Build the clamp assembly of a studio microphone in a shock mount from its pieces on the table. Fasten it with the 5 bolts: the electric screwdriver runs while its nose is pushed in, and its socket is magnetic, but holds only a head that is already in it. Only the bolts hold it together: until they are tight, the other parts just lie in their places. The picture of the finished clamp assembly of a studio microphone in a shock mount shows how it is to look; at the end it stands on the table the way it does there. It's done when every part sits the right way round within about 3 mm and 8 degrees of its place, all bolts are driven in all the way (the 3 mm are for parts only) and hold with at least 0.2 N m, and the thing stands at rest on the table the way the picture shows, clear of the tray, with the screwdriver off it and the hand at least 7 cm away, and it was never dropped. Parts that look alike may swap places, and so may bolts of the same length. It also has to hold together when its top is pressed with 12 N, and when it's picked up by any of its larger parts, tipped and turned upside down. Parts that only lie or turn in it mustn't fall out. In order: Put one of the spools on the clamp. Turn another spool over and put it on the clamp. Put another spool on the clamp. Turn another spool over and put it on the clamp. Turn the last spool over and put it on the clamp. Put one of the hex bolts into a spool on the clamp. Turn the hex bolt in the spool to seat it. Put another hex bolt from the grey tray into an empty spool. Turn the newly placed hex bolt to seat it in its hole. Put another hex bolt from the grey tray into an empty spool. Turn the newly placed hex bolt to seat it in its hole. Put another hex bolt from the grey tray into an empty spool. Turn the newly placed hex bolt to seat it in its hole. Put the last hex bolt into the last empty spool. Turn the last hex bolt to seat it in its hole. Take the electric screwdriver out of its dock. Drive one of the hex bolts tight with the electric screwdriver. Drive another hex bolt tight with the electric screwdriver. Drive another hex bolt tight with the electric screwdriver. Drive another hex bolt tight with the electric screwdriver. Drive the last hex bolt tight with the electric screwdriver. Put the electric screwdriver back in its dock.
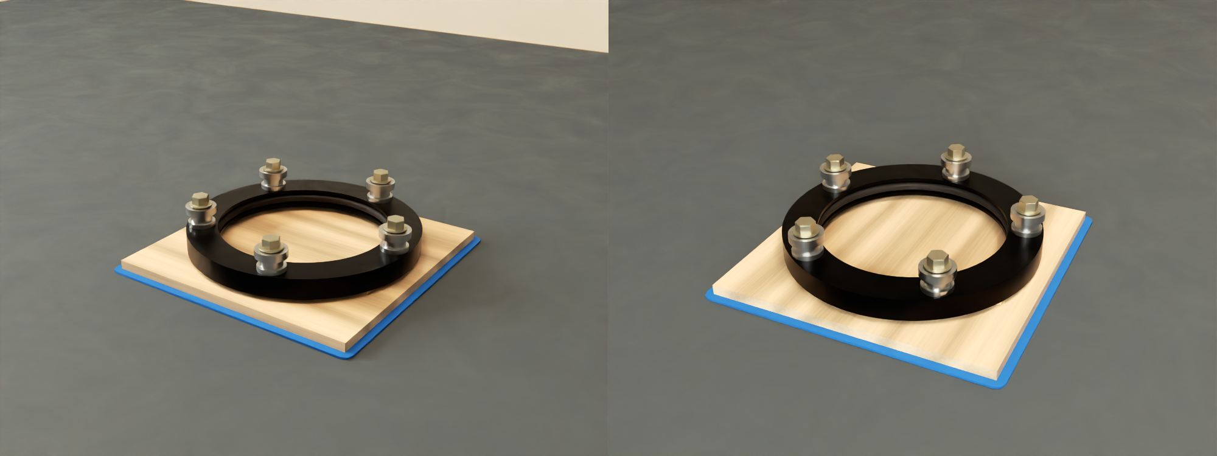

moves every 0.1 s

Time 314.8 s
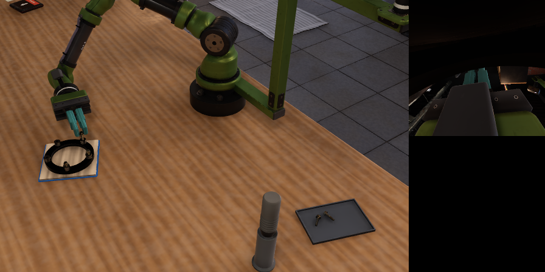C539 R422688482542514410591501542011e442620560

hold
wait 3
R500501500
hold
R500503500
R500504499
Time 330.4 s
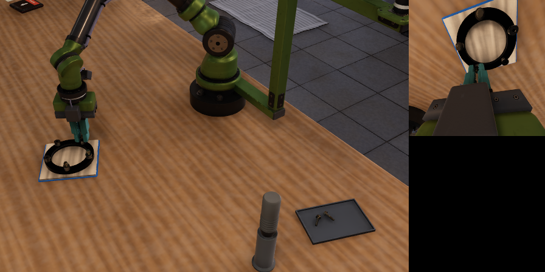C539 R421694482499600500400499496011e454595540

hold
hold
hold
hold
hold
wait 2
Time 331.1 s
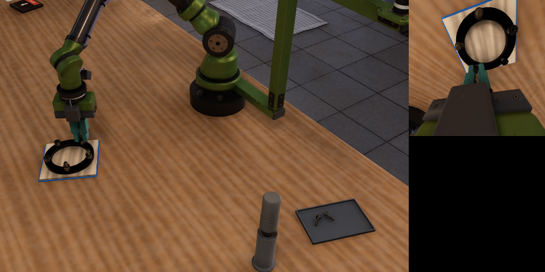C539 R421694483499600500400499496011e454595540

hold
R500501501
R499500500
hold
R499502500
hold
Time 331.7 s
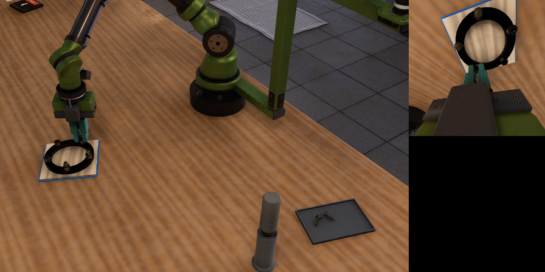C539 R421694483499600500400499496011e454595540

hold
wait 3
R499502501500500500515
hold
hold
hold
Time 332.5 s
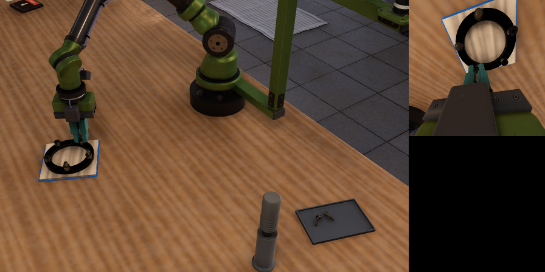C539 R421694482499600499400499496011e454595540

hold
R500500500
hold
hold
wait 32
R501500500500500500503
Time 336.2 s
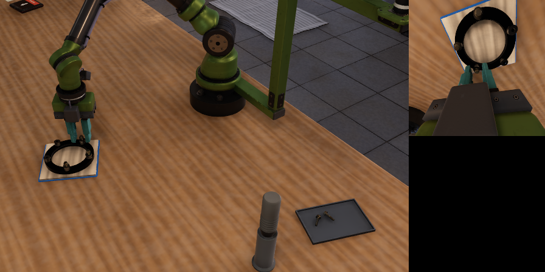C539 R421694483499600500400499496026e454595540

R501499500
R501499500500500500483
hold
hold
hold
